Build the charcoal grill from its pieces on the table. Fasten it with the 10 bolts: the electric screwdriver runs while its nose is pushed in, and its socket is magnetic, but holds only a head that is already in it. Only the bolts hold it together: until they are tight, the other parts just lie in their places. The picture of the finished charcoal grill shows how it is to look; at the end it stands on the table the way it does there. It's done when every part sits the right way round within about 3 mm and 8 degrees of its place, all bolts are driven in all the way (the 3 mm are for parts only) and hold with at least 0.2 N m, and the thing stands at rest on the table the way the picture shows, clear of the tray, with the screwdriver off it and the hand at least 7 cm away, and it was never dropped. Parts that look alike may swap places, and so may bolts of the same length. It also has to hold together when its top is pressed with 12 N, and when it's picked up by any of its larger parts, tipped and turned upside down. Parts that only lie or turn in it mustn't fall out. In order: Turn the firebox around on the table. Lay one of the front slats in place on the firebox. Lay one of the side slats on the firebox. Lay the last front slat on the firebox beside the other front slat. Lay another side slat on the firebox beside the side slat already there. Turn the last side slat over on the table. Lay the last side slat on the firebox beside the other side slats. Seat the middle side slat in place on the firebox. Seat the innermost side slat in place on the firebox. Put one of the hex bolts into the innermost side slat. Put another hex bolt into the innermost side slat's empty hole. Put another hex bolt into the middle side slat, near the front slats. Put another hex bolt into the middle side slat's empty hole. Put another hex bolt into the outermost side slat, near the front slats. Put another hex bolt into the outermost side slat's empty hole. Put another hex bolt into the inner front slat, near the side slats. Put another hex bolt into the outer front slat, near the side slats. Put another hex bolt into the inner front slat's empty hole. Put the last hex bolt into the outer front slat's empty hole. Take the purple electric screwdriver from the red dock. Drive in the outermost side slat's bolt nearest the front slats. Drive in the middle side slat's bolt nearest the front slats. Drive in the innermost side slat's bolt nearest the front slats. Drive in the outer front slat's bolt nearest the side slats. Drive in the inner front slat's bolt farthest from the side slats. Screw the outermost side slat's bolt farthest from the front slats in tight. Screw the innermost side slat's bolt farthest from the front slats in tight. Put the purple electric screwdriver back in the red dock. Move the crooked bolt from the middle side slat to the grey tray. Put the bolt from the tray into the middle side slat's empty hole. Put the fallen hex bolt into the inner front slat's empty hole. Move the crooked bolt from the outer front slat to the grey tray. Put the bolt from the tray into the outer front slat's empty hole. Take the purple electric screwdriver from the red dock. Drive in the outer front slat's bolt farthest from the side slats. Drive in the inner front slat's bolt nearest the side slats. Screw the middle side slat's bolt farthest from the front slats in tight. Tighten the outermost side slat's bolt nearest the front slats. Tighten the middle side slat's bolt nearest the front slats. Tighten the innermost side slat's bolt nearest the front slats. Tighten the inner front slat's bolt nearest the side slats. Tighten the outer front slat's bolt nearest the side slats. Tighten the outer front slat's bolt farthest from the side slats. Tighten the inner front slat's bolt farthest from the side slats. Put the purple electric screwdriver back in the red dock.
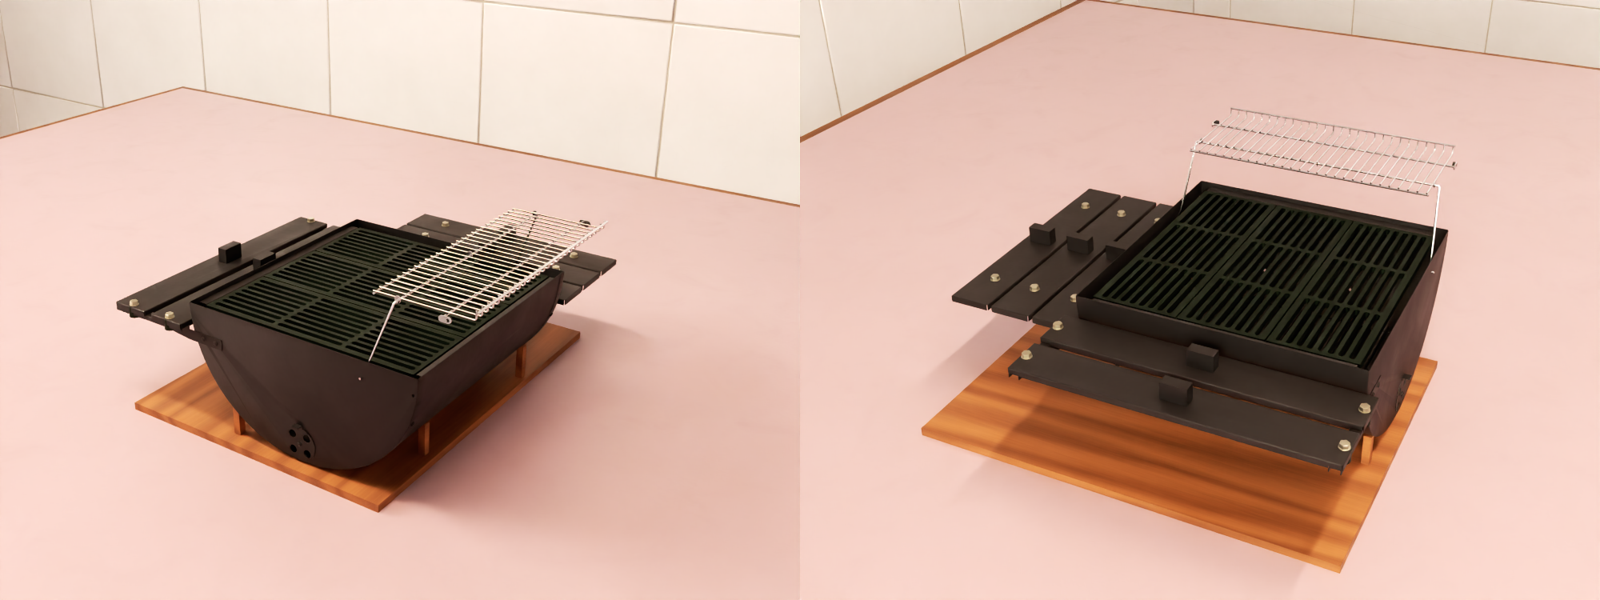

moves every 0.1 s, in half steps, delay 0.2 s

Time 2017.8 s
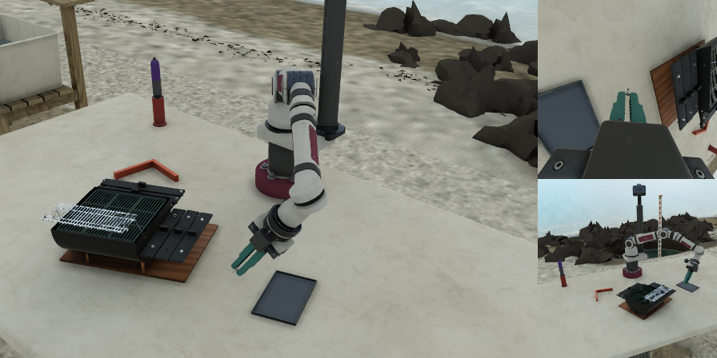C529 R486692497446581521435444551006

R455476520551446514500
R455476520553446515500
R455478520553448515500
R456478518554450514500
R458478517555450515500
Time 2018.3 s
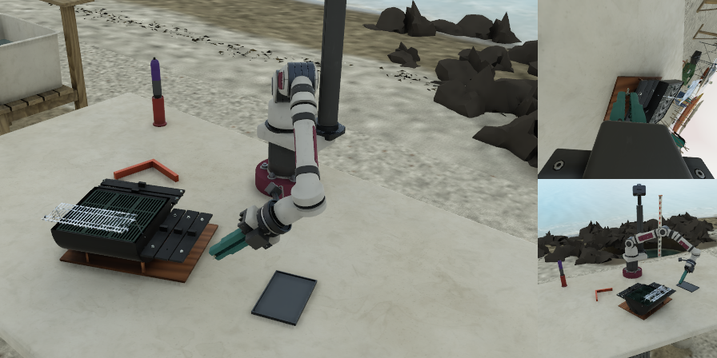C529 R473686503424563519434427479006

R456478518557452516500
R458478517558454515500
R458480517560456516500
R458482517558458517500
R458488517558460517500
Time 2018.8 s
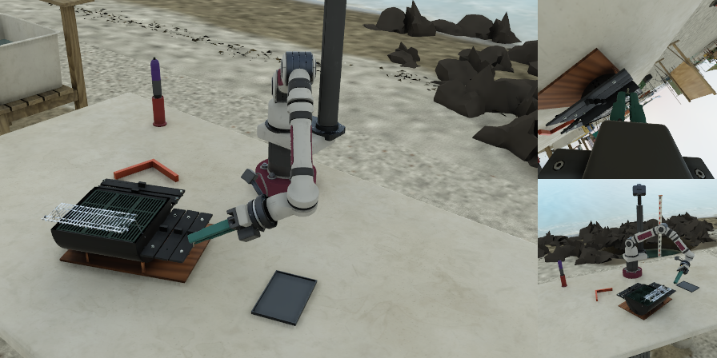C529 R462680507412546511461444427006

R458496517560460519500
R462512515553464518500
R467534512543470515500
R478546508528480507500
R488540505
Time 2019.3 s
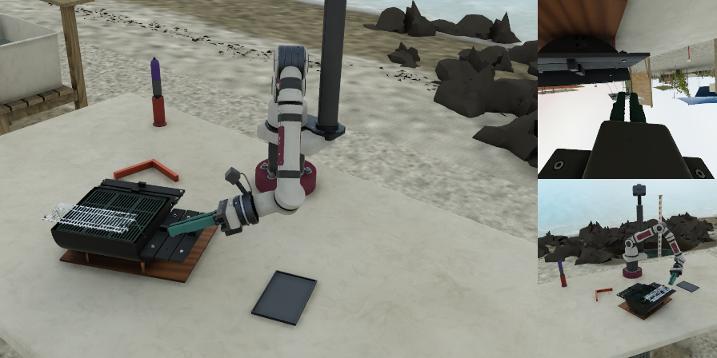C529 R450680512404528494503492400006

R495526503502498501500
R500512500
hold
R500500500
hold
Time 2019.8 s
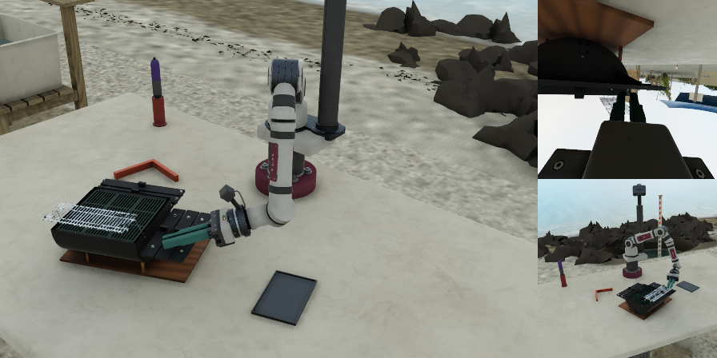C529 R447687513404526491510501401006

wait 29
R500502500501500498500
R500504500504500498500
hold
R502502501
R503502503
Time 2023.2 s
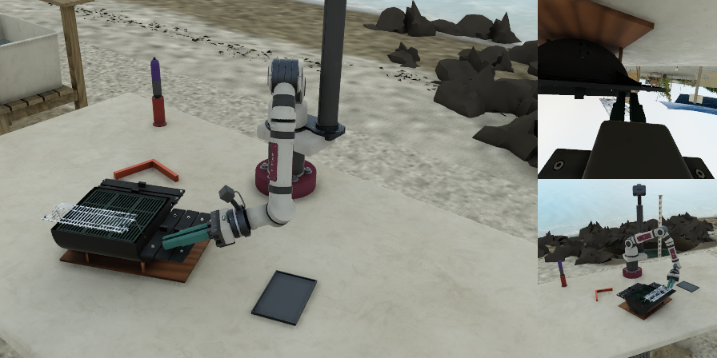C529 R447687513404527491510502401006

R502502501
R500504500
hold
R500504500
R500504500
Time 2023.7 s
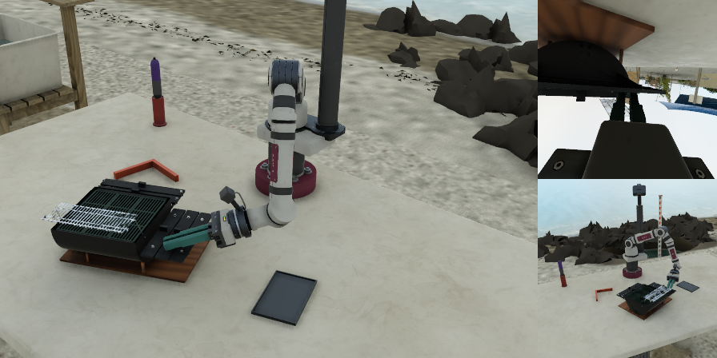C529 R448688513404527491510502401006

hold
hold
R500500500
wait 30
R500500500499500502500
R500500500499500504500
R499500502498500506500
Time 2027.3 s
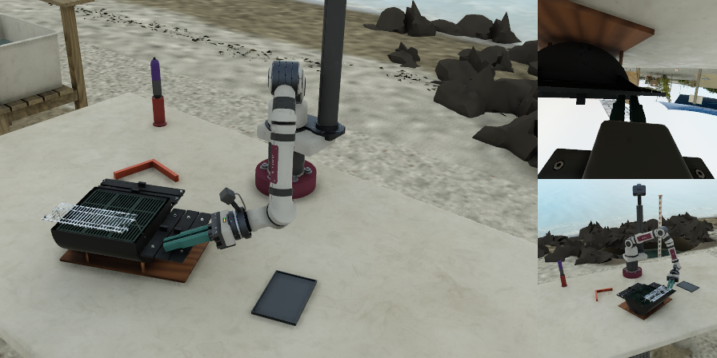C529 R448689513404527491510502401006

R499500502498500506500
R499500502499500504500
hold
R500500500
hold
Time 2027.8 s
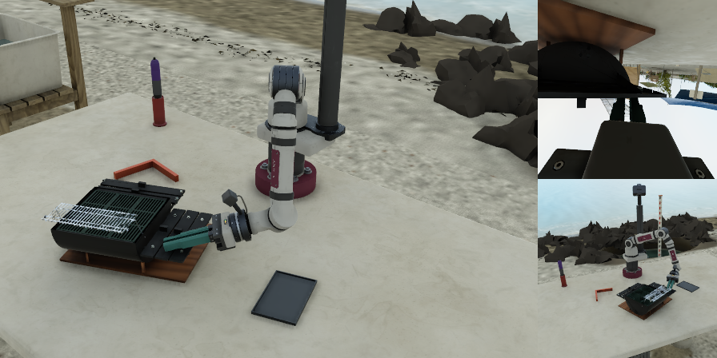C529 R448689513403523491510501401006

hold
hold
hold
hold
hold
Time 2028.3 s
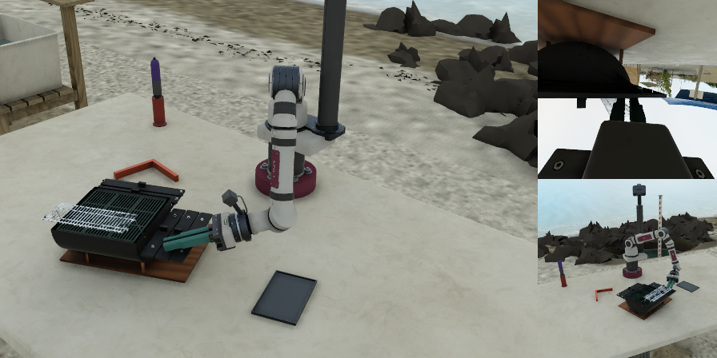C529 R448689513403523491510501400006

hold
hold
hold
hold
hold
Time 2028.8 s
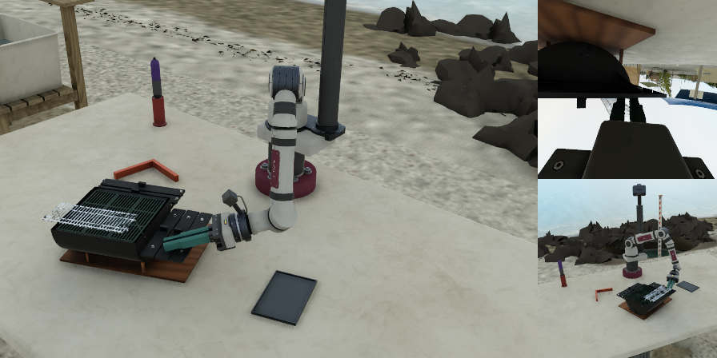C529 R448689513403523491510501400006

hold
hold
hold
hold
hold
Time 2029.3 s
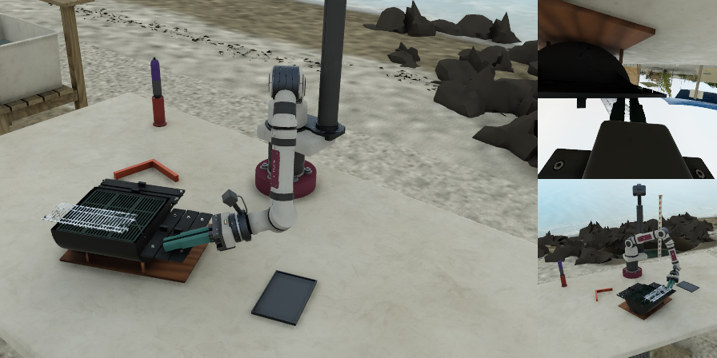C529 R448689513403523491510501400006

hold
hold
hold
hold
hold
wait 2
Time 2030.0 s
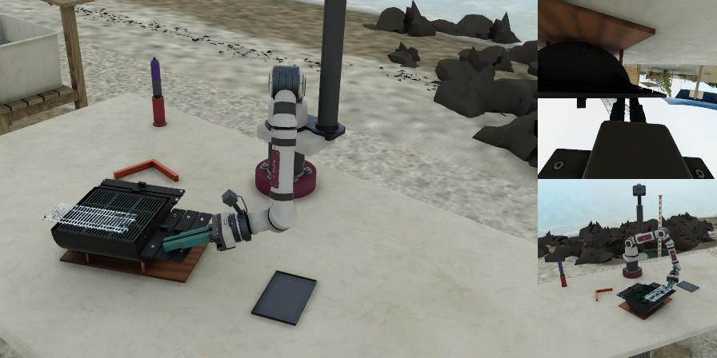C529 R448689513403523491510501400006

hold
hold
hold
hold
hold
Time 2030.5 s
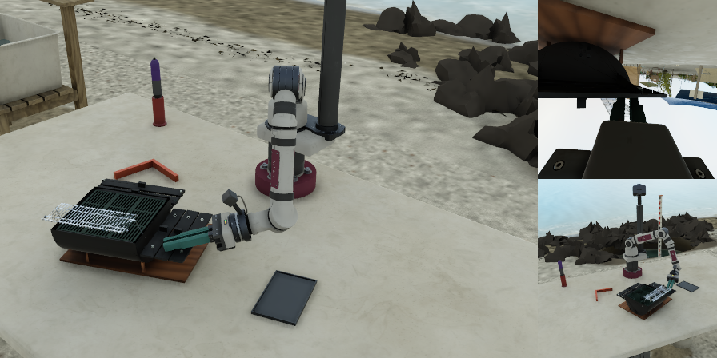C529 R448689513403523491510501400006

hold
hold
hold
R500500500499500502500
hold
hold
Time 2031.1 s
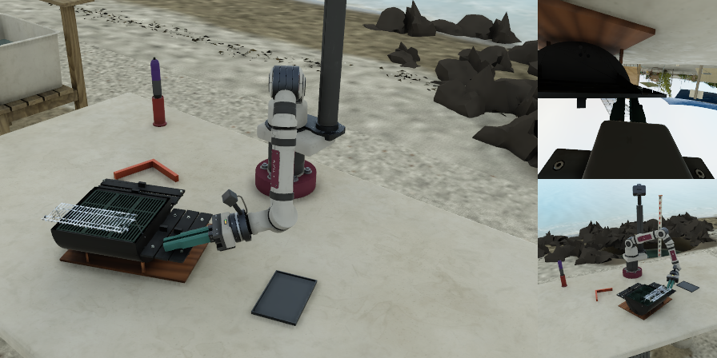C529 R448689513403523491510501400006

R500502500
hold
R500502500
hold
hold
hold
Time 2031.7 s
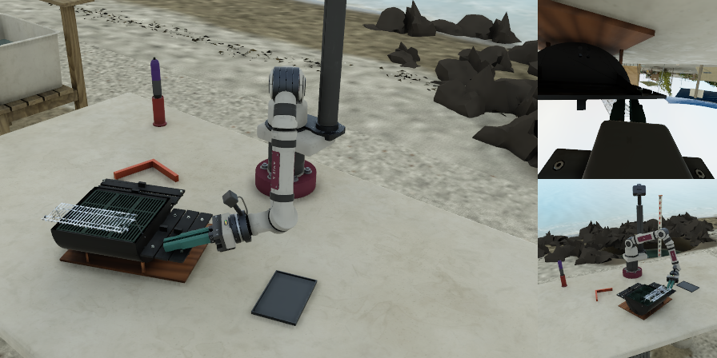C529 R448689513403522491510501400006

hold
hold
hold
hold
hold
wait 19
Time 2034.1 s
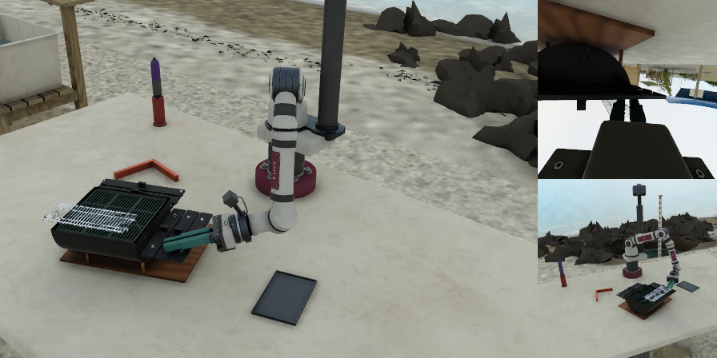C529 R448689513403522490510501400006

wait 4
R500502500500500500506
hold
R499502502500500500513
R499500502
R500498500
R500496500
R500494500
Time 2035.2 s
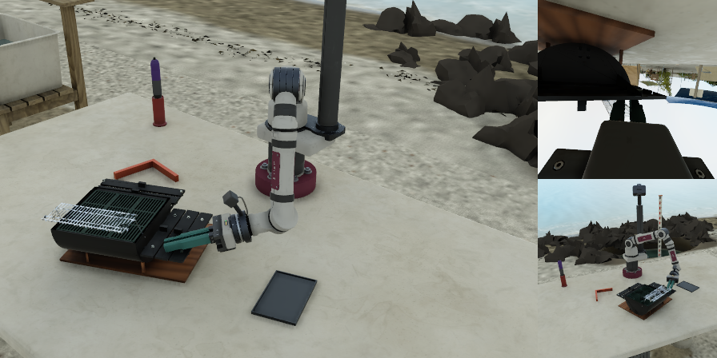C529 R448689513403522490510501401013

hold
hold
hold
hold
hold
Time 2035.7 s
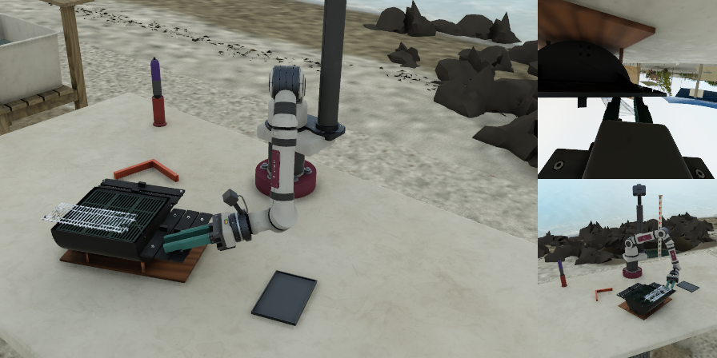C529 R448688513403522490510501400019

hold
hold
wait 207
R500486500
R502470501
R515454510500502497500
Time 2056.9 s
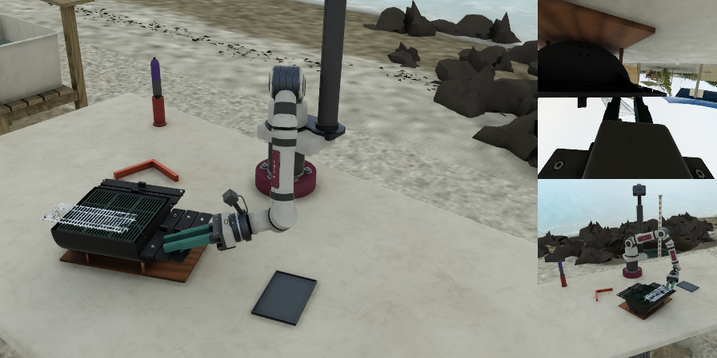C529 R448688513403522490510501401019

R534446525501506493500
R555468543501510490500
R572500557499512489497
R578524565499514489500
R576534571502516488500
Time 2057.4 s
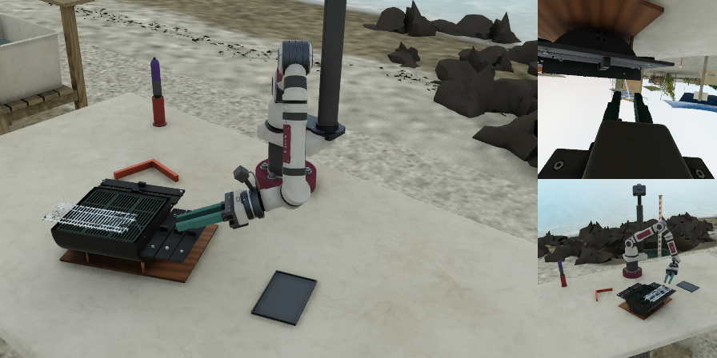C529 R459679522404528495505499400019

R574538574503518490500
R571540577502518491497
R568540580501518496500
R564542582501518498497
R554548573503518500500
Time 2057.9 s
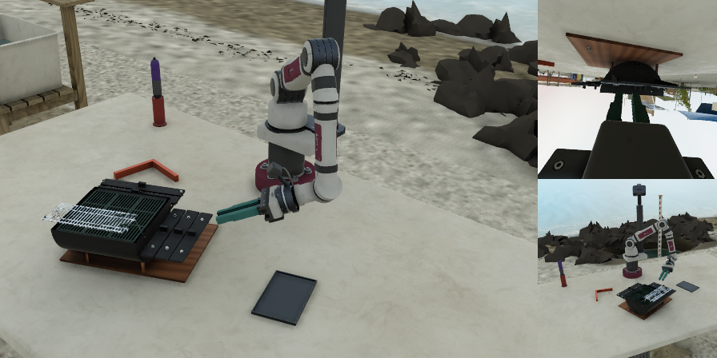C529 R478688541406535507492500400013

R543554561503516500500
R528550539501510498500
R512540517
R502524507
hold
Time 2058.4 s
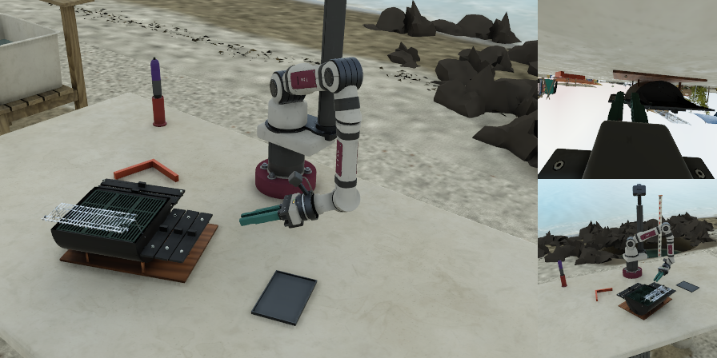C529 R487700554407534516483501401010

R500502500
hold
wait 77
R497490500503502497500
R496476502505506491500
R488472508515516479500
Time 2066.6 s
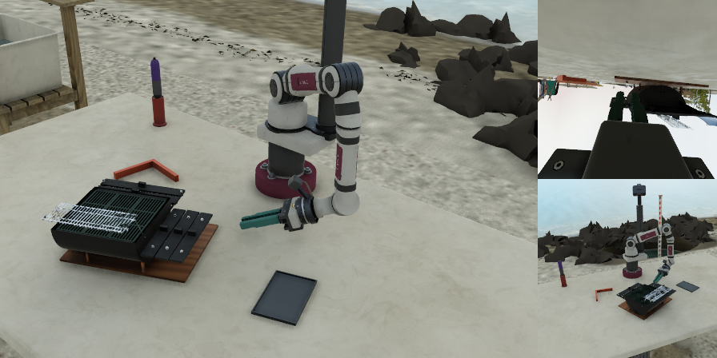C529 R487701554408535517482501402010

R480474515527526465500
R473482517530530455500
R473486517528530448500
R474488515520526441500
R474488512510522435500
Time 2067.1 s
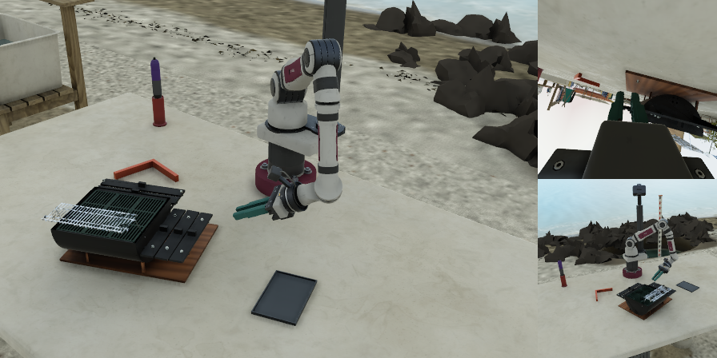C529 R482695557427554542468527409010

R471488510497518435500
R471488507485514433500
R466486503470506442500
R460484498454500452500
R455494494443496465500
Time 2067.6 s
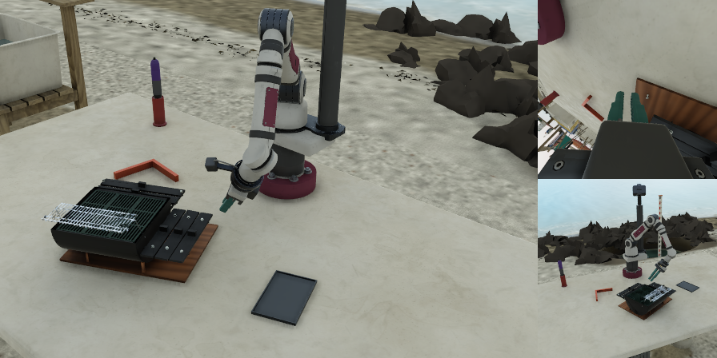C529 R475692560478584550476545414010

R452506492435494478500
R460528492449494489500
R473546495470496496500
R490550499486498498500
R499540502
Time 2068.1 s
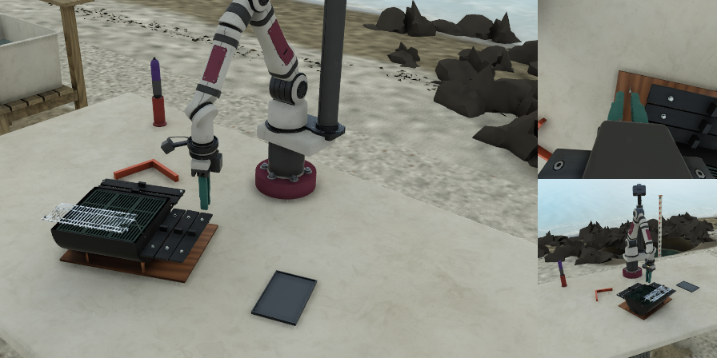C529 R463695558500600505486505401010

R502524501
hold
hold
hold
hold
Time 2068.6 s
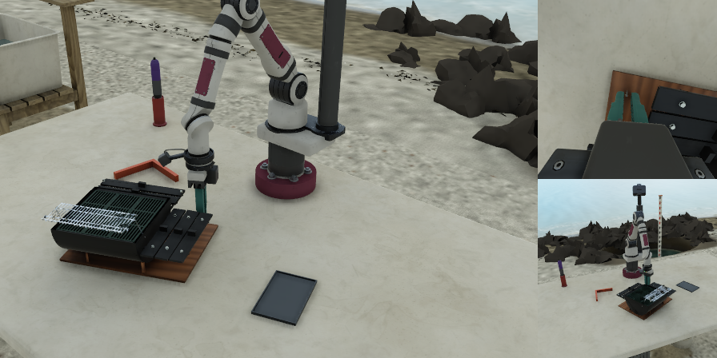C529 R463702558500600501487501401010

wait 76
R497504500
R490510502500498500500
R483520502
R480526502500496500500
R485524503
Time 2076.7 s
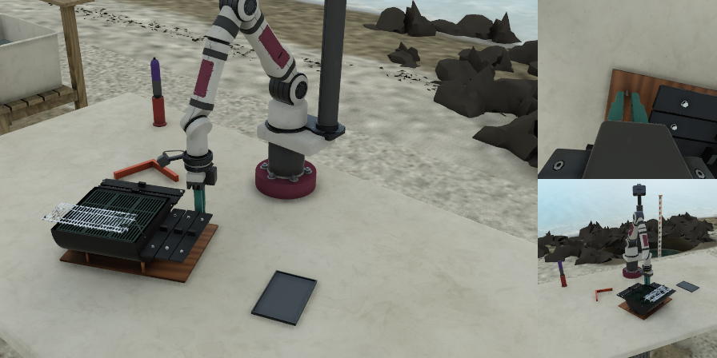C529 R461704559501600501488501401010

R493520502
R497514500
R498508499
hold
hold
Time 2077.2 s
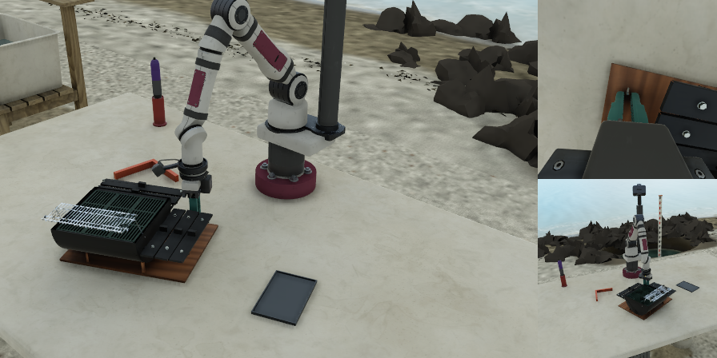C529 R459709559501600501489501401010

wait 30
R501502498
R501504498500500500497
R500502500500500500507
hold
R500502500500500500497
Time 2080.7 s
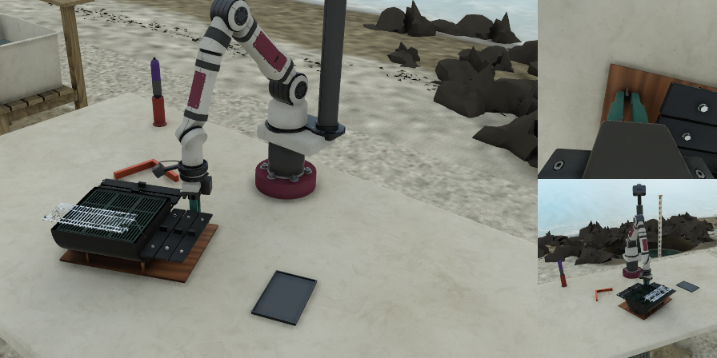C529 R459709559500600501489501401006

hold
R500500500500500500497
hold
hold
hold
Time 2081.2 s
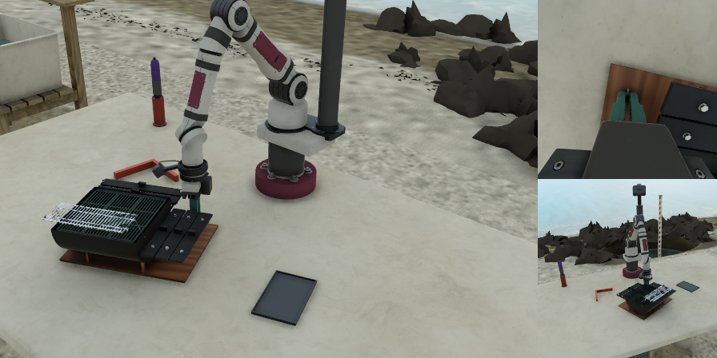C529 R459709559500600501489501401006

hold
hold
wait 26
R500496500
R500482500
R500464500
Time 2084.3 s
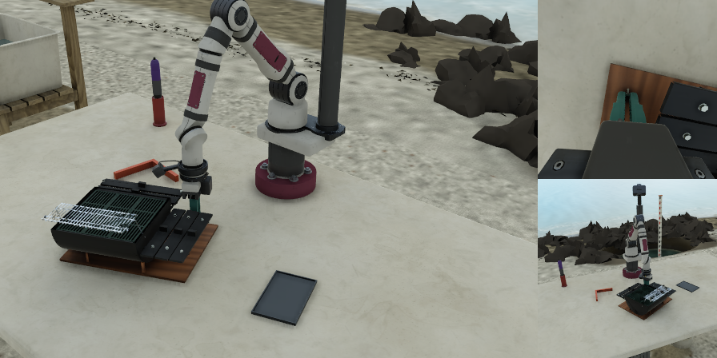C529 R459709559500600501489501401006

R499442502
R500428503
R500420503
R502424501
R502444501
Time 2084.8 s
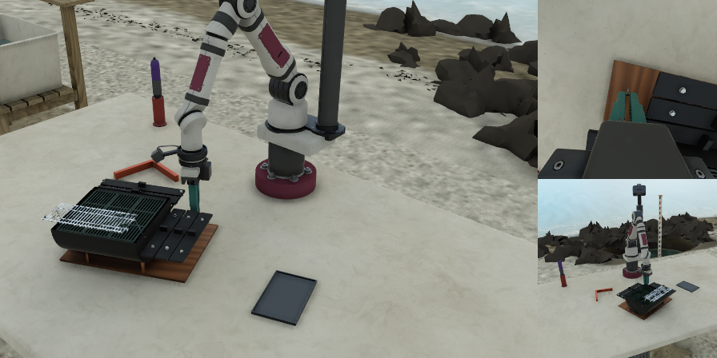C529 R459696559500600500489500401006

R502464501
R500482500
hold
hold
hold
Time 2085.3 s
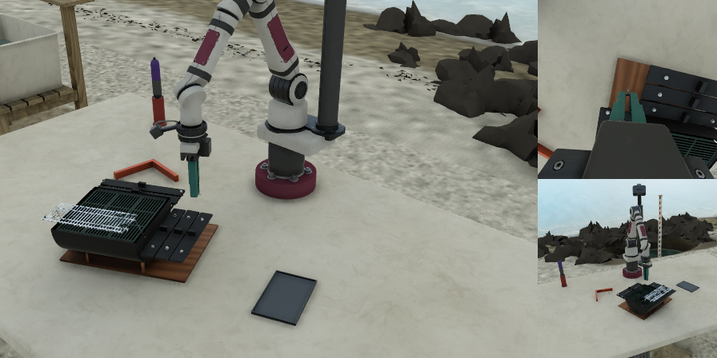C529 R459685559500600501489501401006

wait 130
R500492500500502500500
R500478500500508497500
R500472503502520491500
R502476504505540481500
R500484503508558475500
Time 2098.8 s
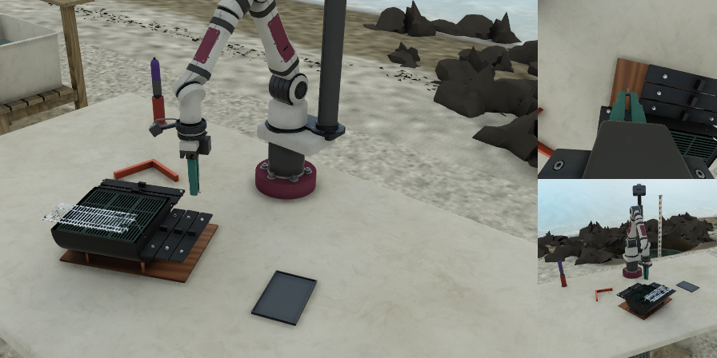C529 R459683559501600501487501401006

R500490503507566472500
R502494504509568471500
R503498503509568471500
R502500501509566471500
R500502503510566472500
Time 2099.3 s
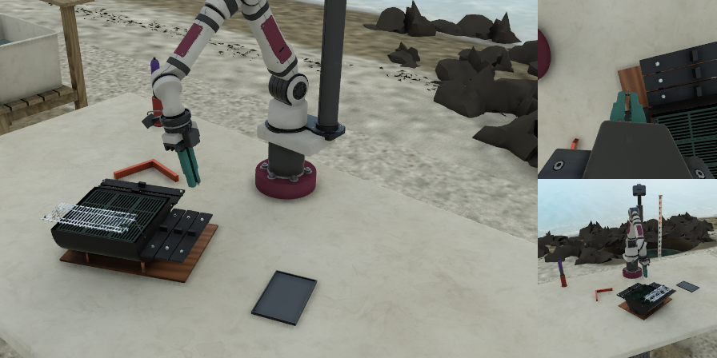C529 R460678560526597500437517424006

R499502502511566471500
R500500500511566471500
R500500500513566469500
R498500499514564467500
R497500497514564467500
